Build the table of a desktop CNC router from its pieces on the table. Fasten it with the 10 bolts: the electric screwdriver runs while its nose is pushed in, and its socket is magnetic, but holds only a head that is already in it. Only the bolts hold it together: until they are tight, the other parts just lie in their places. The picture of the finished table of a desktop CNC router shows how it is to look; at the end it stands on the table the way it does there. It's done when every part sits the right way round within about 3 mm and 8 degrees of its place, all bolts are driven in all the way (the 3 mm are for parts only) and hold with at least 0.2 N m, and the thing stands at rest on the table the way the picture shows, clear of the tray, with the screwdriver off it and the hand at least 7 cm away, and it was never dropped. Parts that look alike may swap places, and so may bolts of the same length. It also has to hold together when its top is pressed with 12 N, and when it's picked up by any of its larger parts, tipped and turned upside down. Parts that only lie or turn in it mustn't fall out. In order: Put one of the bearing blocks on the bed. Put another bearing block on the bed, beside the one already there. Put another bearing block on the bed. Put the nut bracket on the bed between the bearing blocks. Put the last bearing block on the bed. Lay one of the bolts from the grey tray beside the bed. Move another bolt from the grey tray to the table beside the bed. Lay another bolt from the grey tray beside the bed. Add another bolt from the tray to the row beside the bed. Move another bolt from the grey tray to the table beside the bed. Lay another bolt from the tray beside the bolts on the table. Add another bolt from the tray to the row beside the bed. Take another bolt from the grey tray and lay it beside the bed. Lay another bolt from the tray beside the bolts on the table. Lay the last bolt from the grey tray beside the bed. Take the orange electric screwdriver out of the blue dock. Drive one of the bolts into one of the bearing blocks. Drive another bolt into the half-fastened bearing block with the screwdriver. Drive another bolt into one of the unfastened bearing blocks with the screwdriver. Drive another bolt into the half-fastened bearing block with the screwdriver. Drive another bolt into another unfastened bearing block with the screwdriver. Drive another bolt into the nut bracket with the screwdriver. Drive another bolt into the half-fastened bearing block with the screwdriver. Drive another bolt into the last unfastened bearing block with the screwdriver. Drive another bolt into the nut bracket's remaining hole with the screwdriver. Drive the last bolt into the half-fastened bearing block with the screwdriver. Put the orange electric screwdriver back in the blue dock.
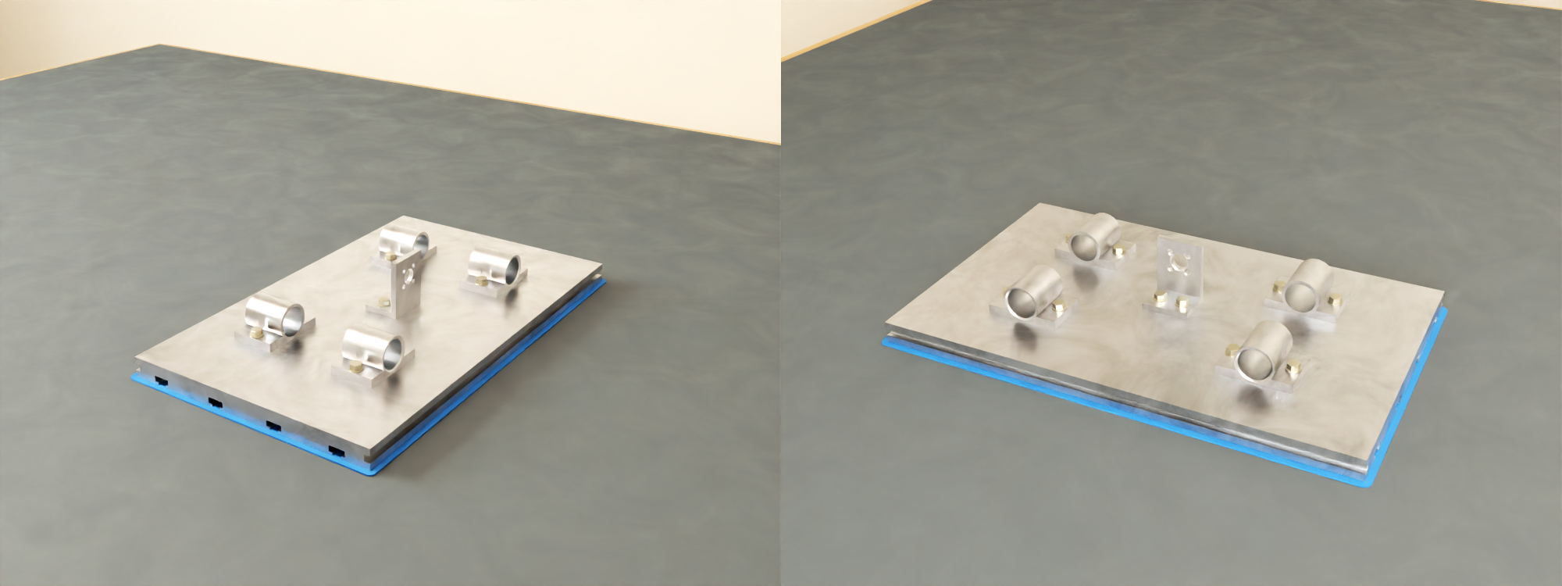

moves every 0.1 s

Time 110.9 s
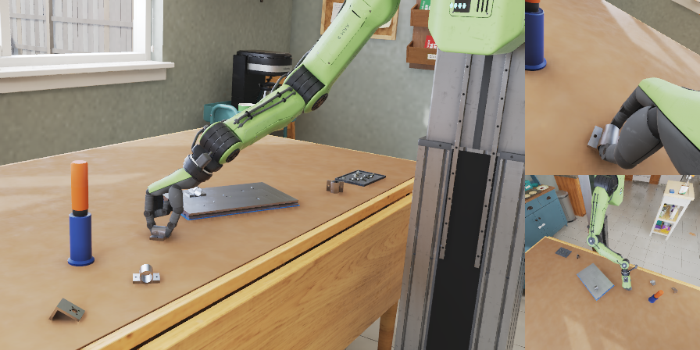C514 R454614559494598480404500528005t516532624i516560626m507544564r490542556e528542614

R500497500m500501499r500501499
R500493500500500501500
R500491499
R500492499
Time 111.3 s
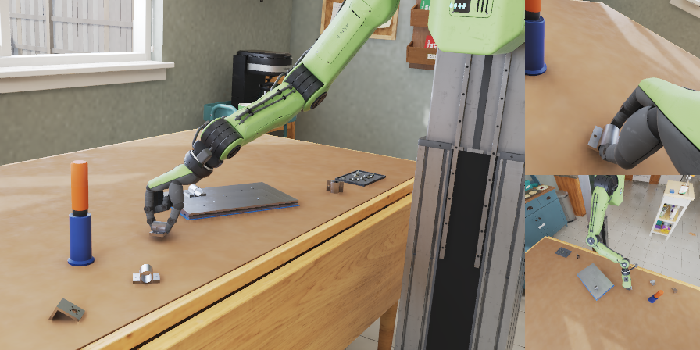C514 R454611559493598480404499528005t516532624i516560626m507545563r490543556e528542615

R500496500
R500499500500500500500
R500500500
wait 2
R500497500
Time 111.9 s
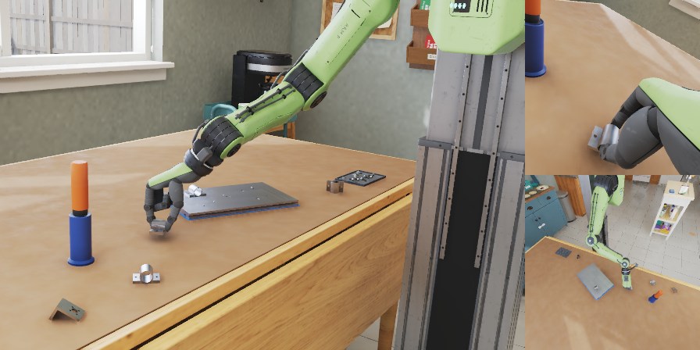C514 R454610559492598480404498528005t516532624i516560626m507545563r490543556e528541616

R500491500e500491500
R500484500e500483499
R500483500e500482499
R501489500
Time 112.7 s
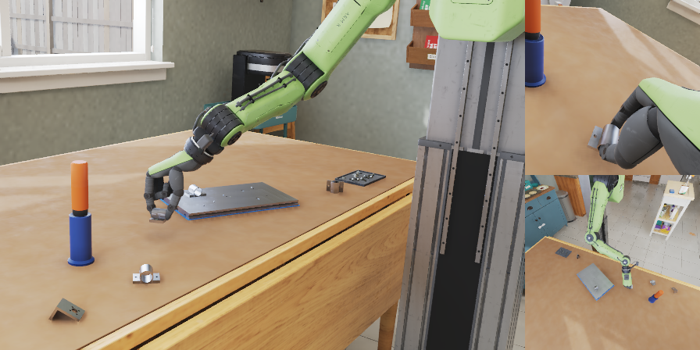C514 R454604559492598480404498528005t516532624i516560626m507545563r490543556e528535616

hold
hold
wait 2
R502501505500501500500
R505504512500504499500
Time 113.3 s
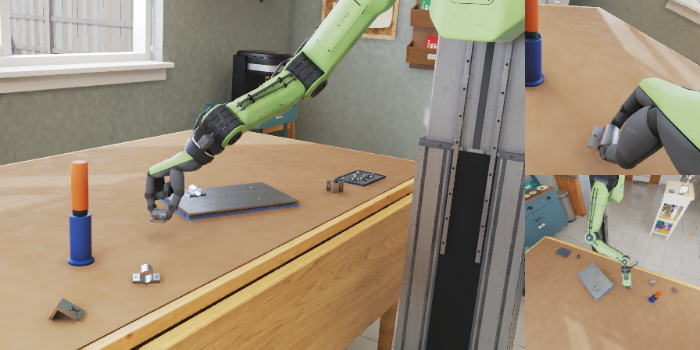C514 R454604560492598481404498530005t516532624i516560626m507545563r490543556e528535616

R507505519500506499500
R509505524500508499500
R509504530499510499500t501512497
R509501535499512500500
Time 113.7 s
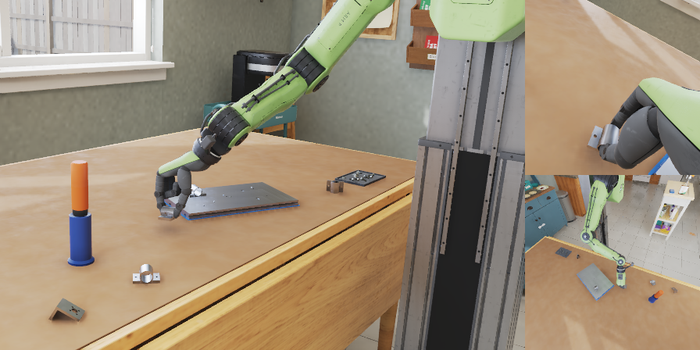C514 R457606572491598481409500542005t516532624i516560626m507545563r490543556e529532623

R508496540499514502500
R507491542498515503500
R508488540498516504500t501512496
R510487535498516504500
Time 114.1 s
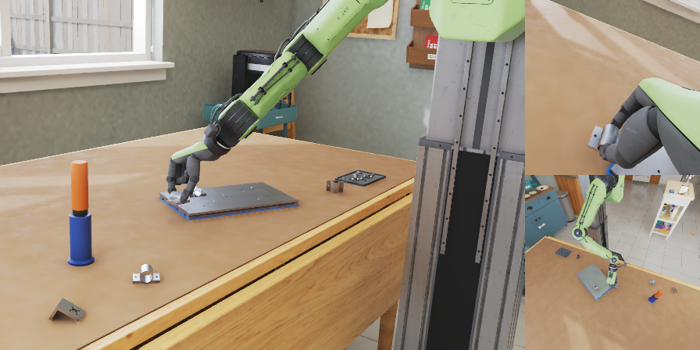C514 R460602589481596481421497561005t516532624i516560626m507545563r490543556e528524634

R512490530499516503500
R515497526500515502500
R518503523501513500500
R520506521502512499500
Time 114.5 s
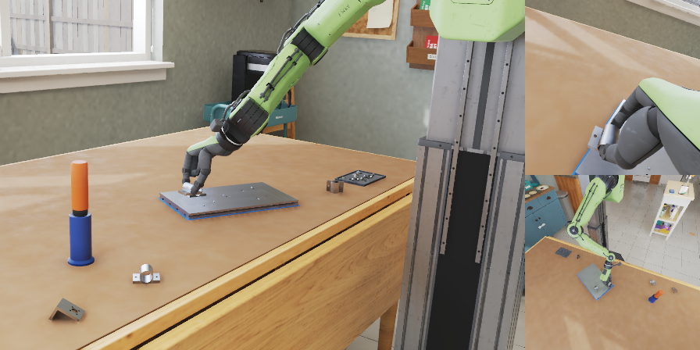C514 R466602601475596486436495576005t516532624i516560626m507545563r490543556e529518640

R520508518503511498500
R519510516503510497500
R517510513503508497500
R516509511502507497500
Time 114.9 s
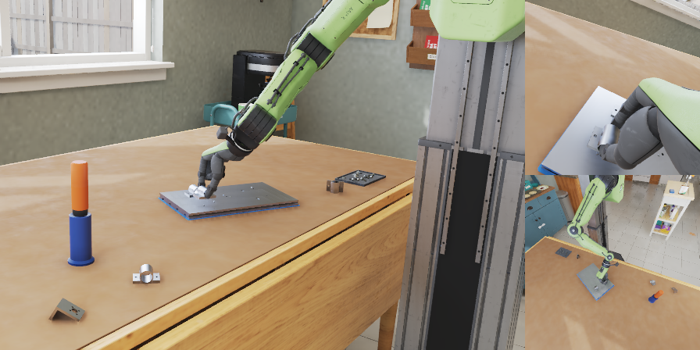C514 R473606608477597493447493584005t516532624i516560626m507545563r490543556e533521641

R511505507502504498500
R505502503501502499500
hold
hold
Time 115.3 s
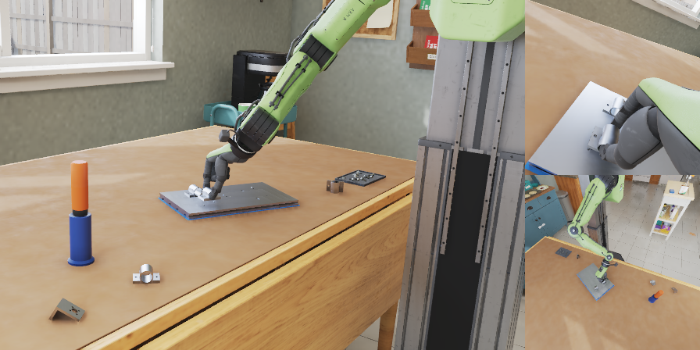C514 R475607609478597495449493586005t516532624i516560626m507545563r490543556e535522641

hold
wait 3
Rt502512497
hold
hold
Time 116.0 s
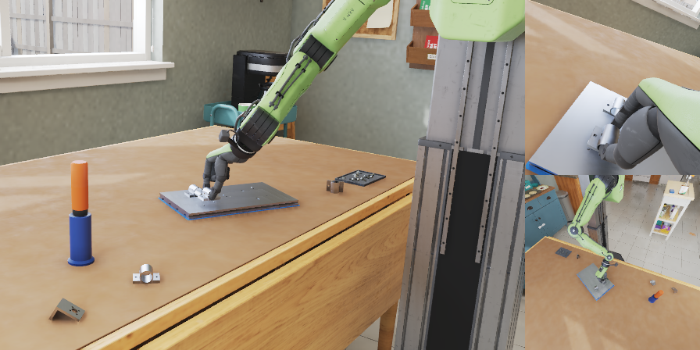C514 R475607609478597495449493586005t517532624i516560626m507545563r490543556e535522641

hold
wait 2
Rt500512497
hold
hold
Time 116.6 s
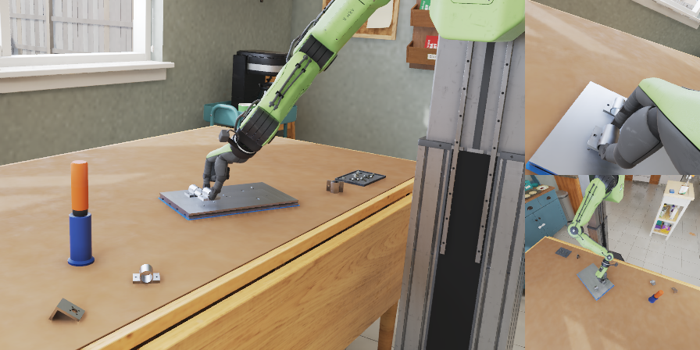C514 R475607609478597495449493586005t516532624i516560626m507545563r490543556e535522641

R500500500
R500502500499501500500
R500504500498502501500
R500504500498503501500
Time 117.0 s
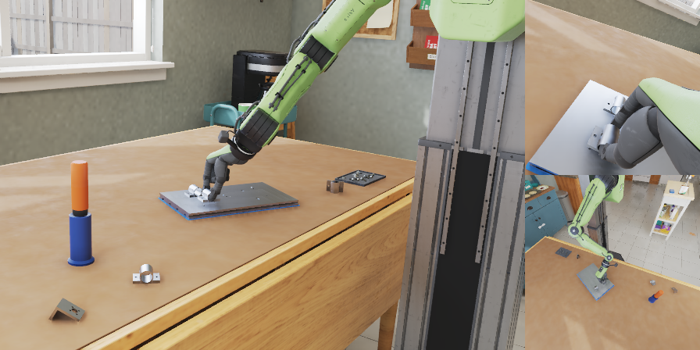C514 R475608609477597494451494587005t516532624i516560626m507545563r490543556e535522640

R500504500498502500500
R500503500
R500503500
hold
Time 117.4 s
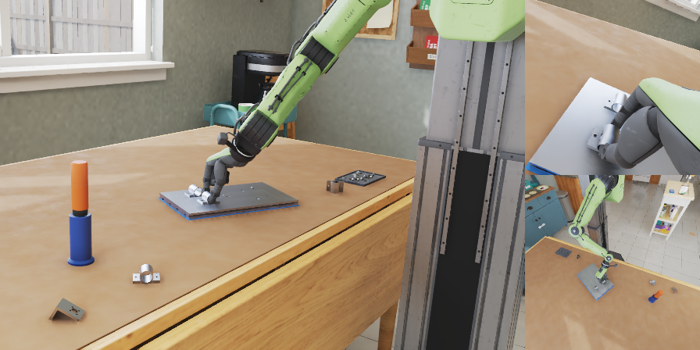C514 R475609609477597493452495587005t516532624i516560626m507545563r490543556e536523640

R500502499
hold
R500502500500500499500
Rt501512496
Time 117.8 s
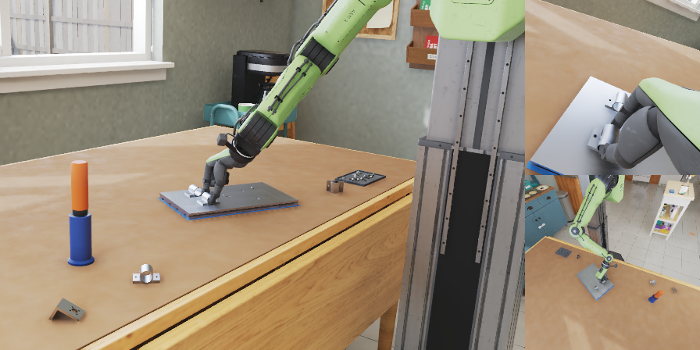C514 R475610609477597493452495587005t516532624i516560626m507545563r490543556e536524639

R500503500
hold
hold
hold
hold
hold
hold
hold
hold
hold
Ri502484494
hold
Rt500512497
Ri502484495
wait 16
R500503501
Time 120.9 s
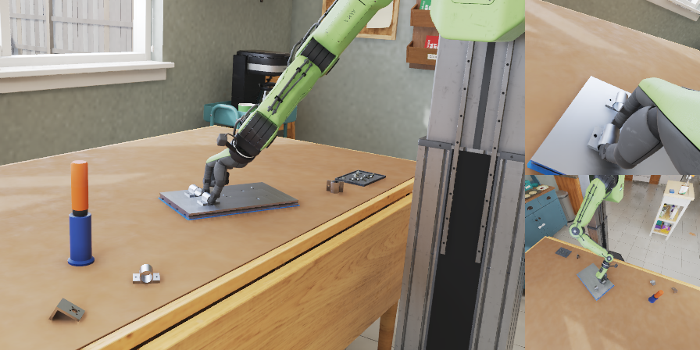C514 R475610609477597493452495587005t516533624i516560626m507545563r490543556e536524639

R501503502498500500500
R501503503497500501500
R501504502498500500500
R500505502
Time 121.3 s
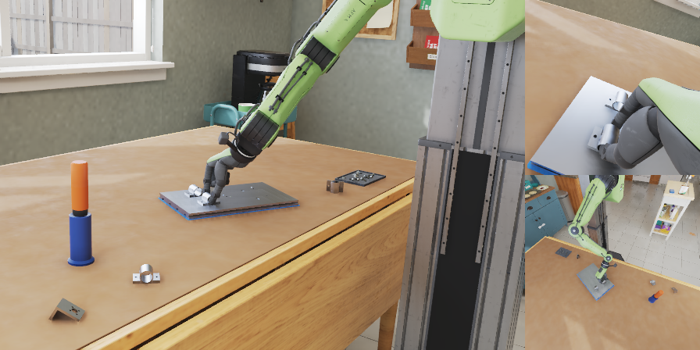C514 R475610609476597490452497587005t516532624i516560626m507545563r490543556e536523640

hold
R500506502
hold
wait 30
R500506503499499499500
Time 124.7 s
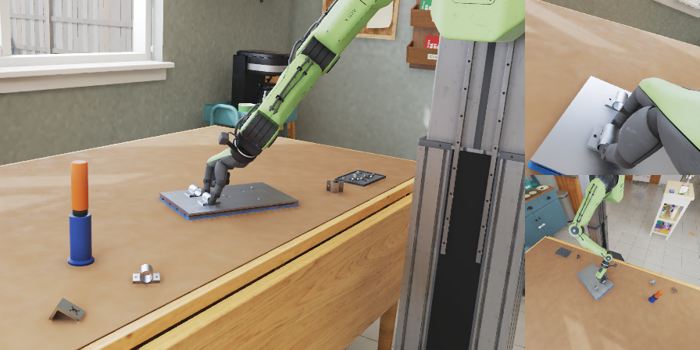C514 R475610609476597490452497587005t516532624i516560626m507545563r490543556e536523640

R500506504498499500500
R499506503
R499506502499500499500
R499507502t500513496
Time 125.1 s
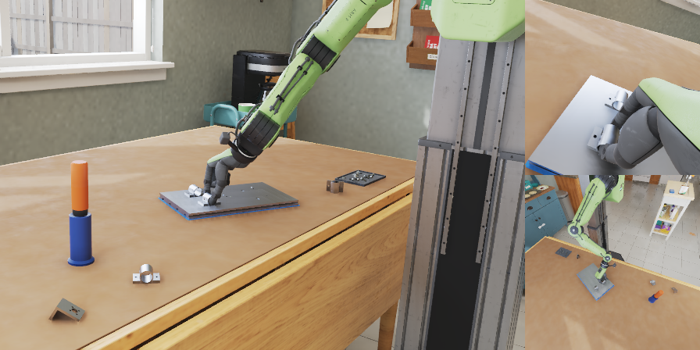C514 R476610610476596489451498587005t516532624i516560626m507545563r490543556e536523641

R499508502
R498508503
hold
R498508502
R498508501
R499508500
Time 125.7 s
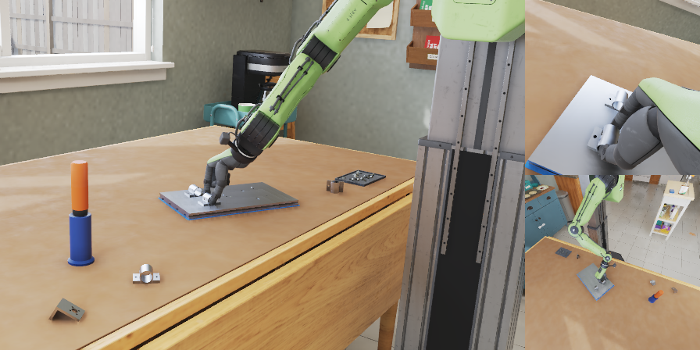C514 R476610610476596489451498587005t516532624i516559626m507545563r490543556e536523641

R499508499
R500508500499500498500
R501508501
R502508502
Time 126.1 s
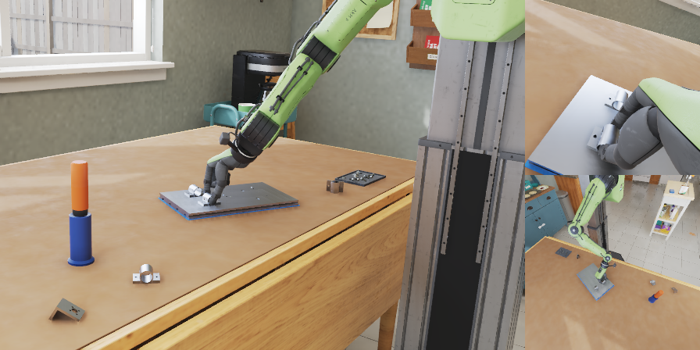C514 R476610610476597489451498587005t517532624i516559626m507545563r490543556e536523641

R501508503
hold
R499508503
R498508503499501499500
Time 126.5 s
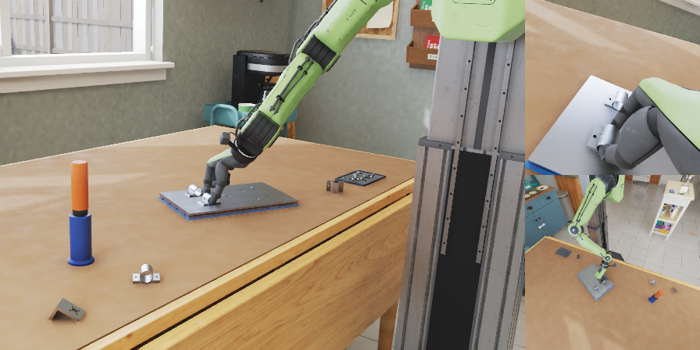C514 R476610610476596489450498587006t517531624i516559626m507545563r490543556e536522641

hold
R499508502
R500508501
hold
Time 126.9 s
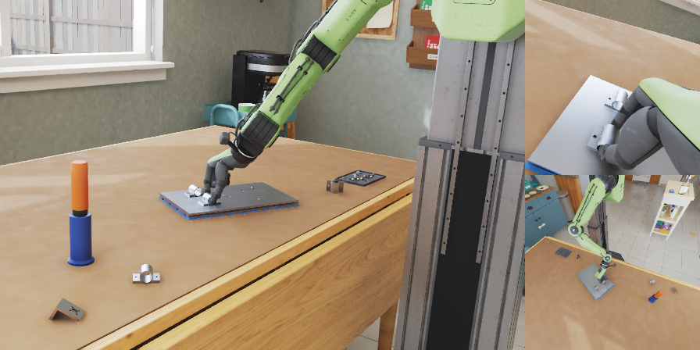C514 R476610610476596489451498587006t517531624i516559626m507545563r490543556e536523641

hold
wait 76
R500506501498500499500
R500505501497499500500
R499506501
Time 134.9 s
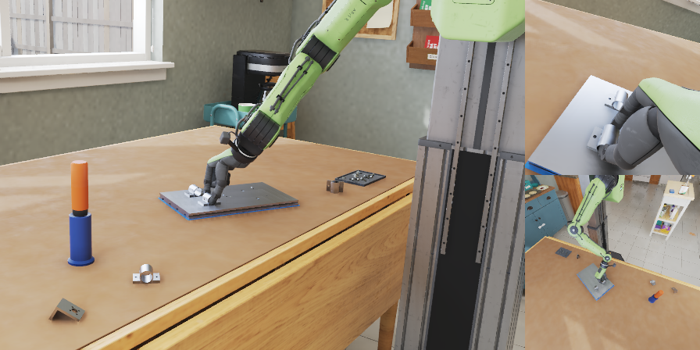C514 R476610610476596488451498587006t517531624i516559626m507545563r490543556e536522642

R499508500498500499500
hold
R499509501
R498509501
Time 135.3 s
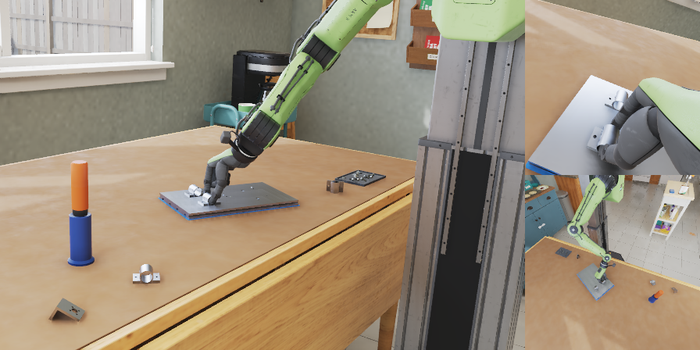C514 R476610610475596487450499587006t516531624i516559626m507545563r490543556e536522642

R497509501
hold
R498509499
hold
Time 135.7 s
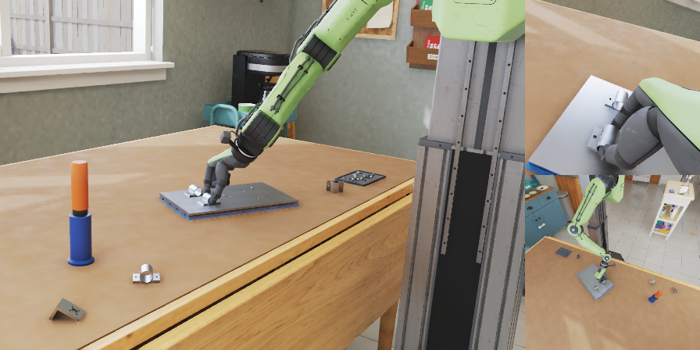C514 R475610610475596487451499587006t516531624i516559626m507545563r490543556e536522641

R499509498
R501509499
R501509500
R501509501
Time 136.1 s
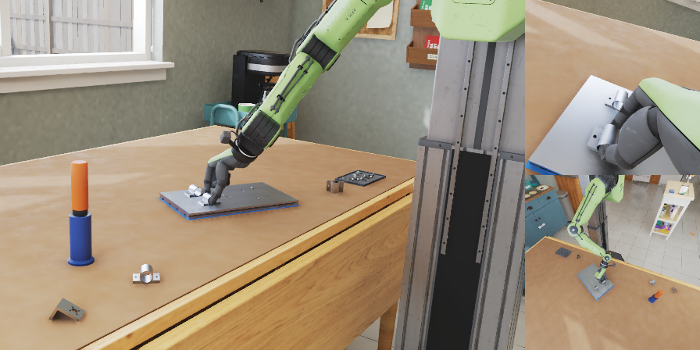C514 R476610610475596487451499587005t517532624i516559626m507545563r490543556e536522642

R501509502
R500509502
R499509502
R498509502
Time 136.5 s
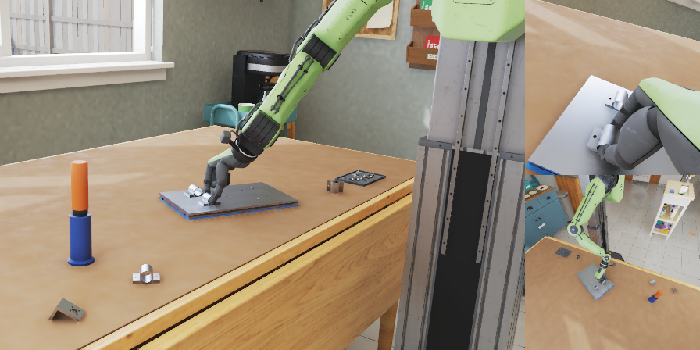C514 R476610610475596487450499587006t517531624i516559626m507545563r490543556e536522642

R498509501
R498509500
R499509500
hold
R499509500
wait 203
R499508500
R499506500
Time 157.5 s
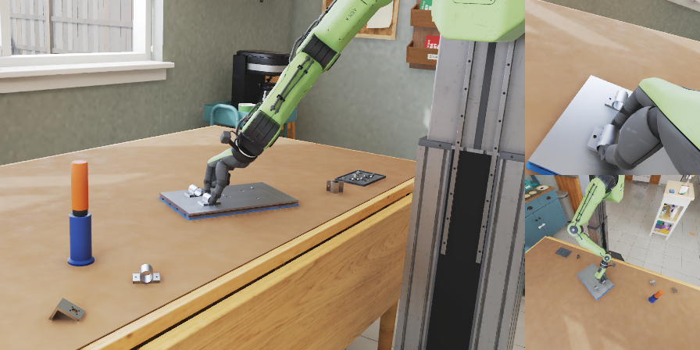C514 R476610610475596487450499587006t517531624i516559626m507545563r490543556e536522642

R499504500499500499500
R499503500
R499502501
hold
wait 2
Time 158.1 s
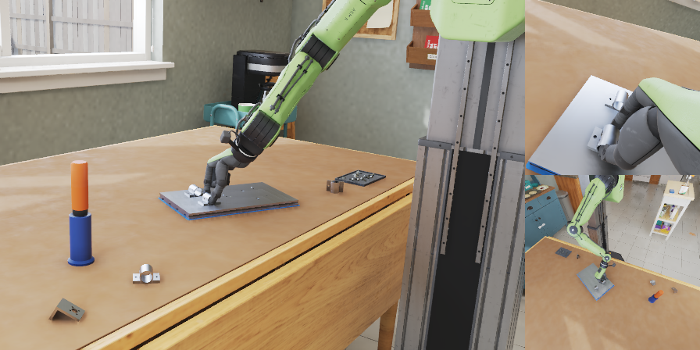C514 R475610610475596487450499587006t516531624i516559626m507545563r490543556e536522642

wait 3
Rt500507499i501493498
R500501500t500499500i500499500
R500501501500500500500t500498500i500502500
R499501501t500497500i500503500
Rt500497500i499505500
Rt500492500i499513500m500500502r500499502
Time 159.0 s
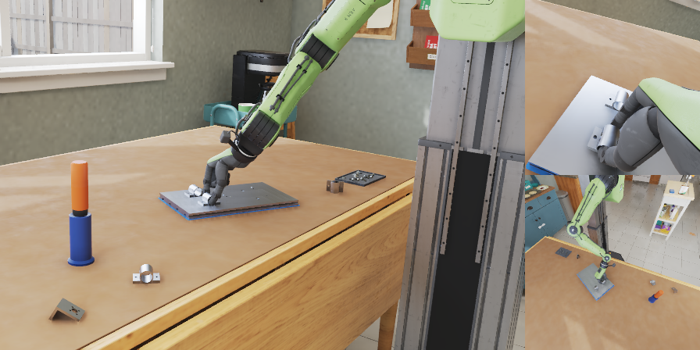C514 R475610610475596486450499587010t516528624i516560625m507545563r490543556e536521642

Rt499483500i499523499m500500504r500499505
Rt499479500i500525499m500499504r500499506
Rt498480500i500519499m499498508r500499505
Rt498484499i500504500m499499507r500499505
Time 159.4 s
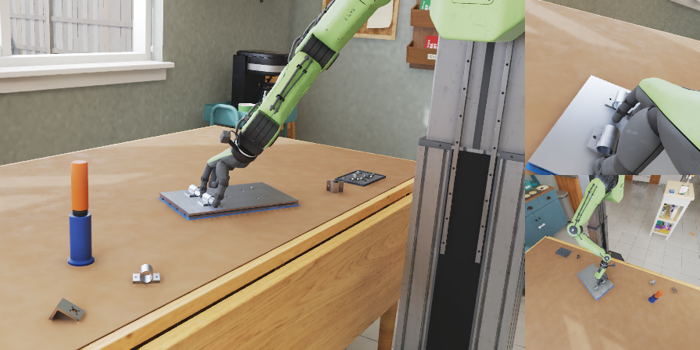C514 R475610610475596486450499587037t516513624i515584625m507544567r490542561e536521642

Rt498489499i500497501r500499504
Ri500495501m500501503
Rt499497500
Rt500502500r500500501
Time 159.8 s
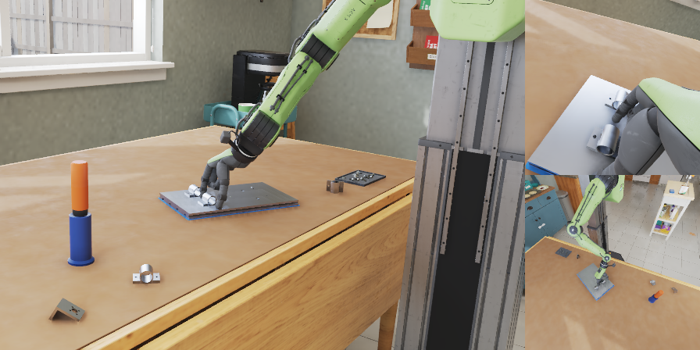C514 R475610610475596486450500587050t514499623i515585625m506544574r490540565e536521642

R500497500t500507501
R501493500t501508501
R502488500500500501500t500507501
R503484501501499502500t500505500
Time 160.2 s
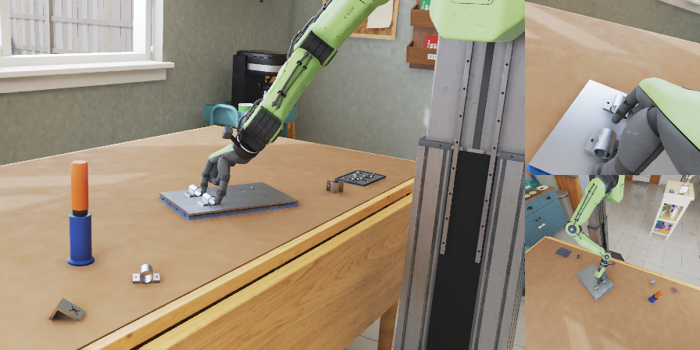C514 R476607610474596487450498587041t515508624i515584625m506544574r490540566e535519643

R503486501t500505500i500494500m500500499r500500499
R501493500500500501500t501509500i501489499m500500497r500500497
Rt500501500i500501500m500499500r500499500
Rm500500501r500500501
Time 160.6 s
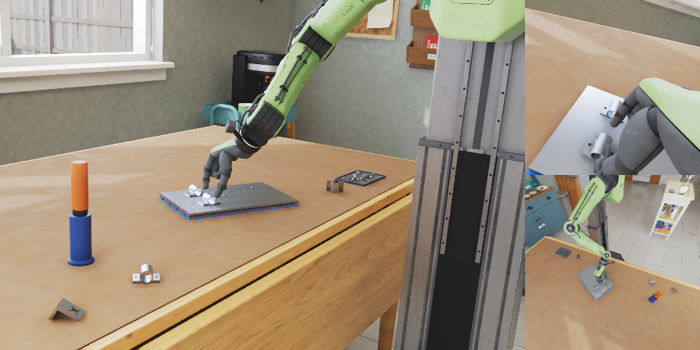C514 R476604610472595487450497586033t515513624i515579625m506543573r490540565e534516645

hold
Rt500498500
hold
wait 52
R503496498
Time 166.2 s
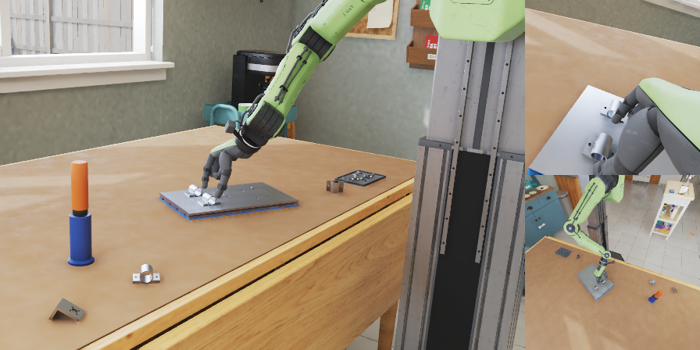C514 R476604610472595487450497586038t515510624i515583625m506544574r490540566e534516645

R506490494t500501500i500499500
R510484492501501501500t500505500i500495500
R513480490501502501500
R516476489500502502500t500505500i500495500
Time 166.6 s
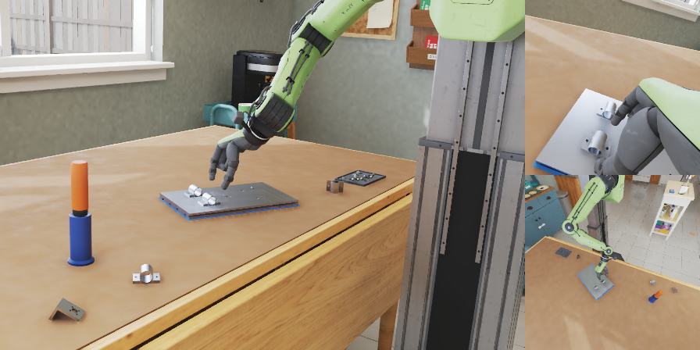C514 R480598607471595488451496587033t515514624i515579625m506544574r490540566e533514647

R518473488500502502500t500504500i500496500
R521471489t500499500i500499500
R523470490500501501500t500505499i500494499m500500499r500500499
R523471492500502501500t501510498i501489498m500500497r500500497
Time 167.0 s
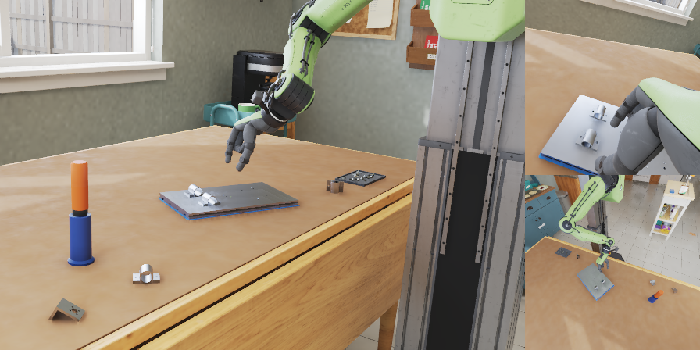C514 R490584603467594489453494588026t515518624i515574625m506544574r490540566e532509649

R521473494500502501500t501515498i501485498
R519476495t500498501i500503501m500500501r500500501
R516479496500501500500
R513482497500501500500
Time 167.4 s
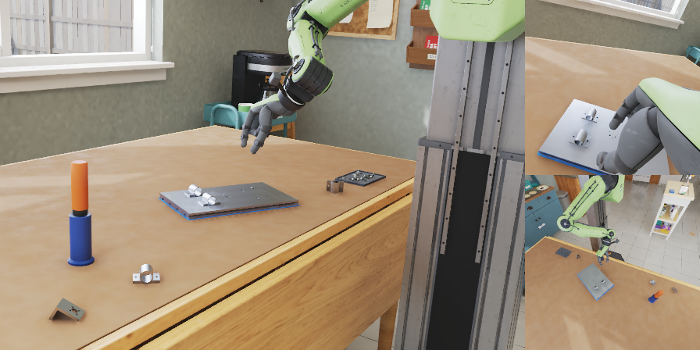C514 R498575601466593490455493589021t515522624i516572625m506544573r490540565e530505651

R512485498500501500500
R508489499
hold
R500499500
